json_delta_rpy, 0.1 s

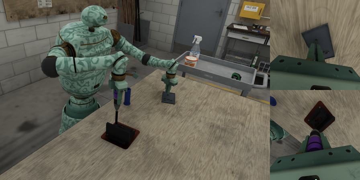R 531 -261 215, 0 0 -100, 88 -48 0, 35. L 597 278 43, 0 1 -100, 98 -19 0, 7. Base. Camera 1030 -970 784, -43 75 -50, 84 53 9

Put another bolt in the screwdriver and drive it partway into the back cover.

{"right": {"position": {"x": 0.8, "y": 0.6, "z": -1.2}, "grip": 0.23}, "left": {"grip": 0.08}}
